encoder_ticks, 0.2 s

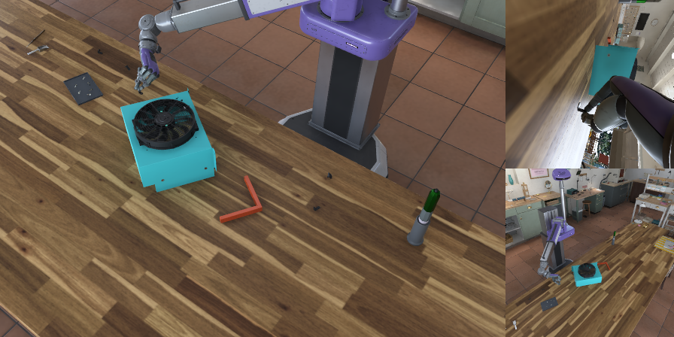R joints 56 72 230 -115 80 9, 604 -478 44, 80 -15 -58, 19 98 1, 0, tips 15 40 122, 17 54 121, 7 34 78, -8 29 68, -17 31 60. Torso joints 650. Base. Camera 1533 699 1344, -51 -37 -77, -59 81 0
2682,2868,230,735,2959,2146,0,15,40,122,17,54,121,7,34,78,-8,29,68,-17,31,60,650,0,0,2048

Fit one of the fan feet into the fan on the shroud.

2683,2867,230,736,2959,2145,0,16,48,119,18,48,119,7,33,74,-8,29,65,-17,31,60,650,0,0,2048
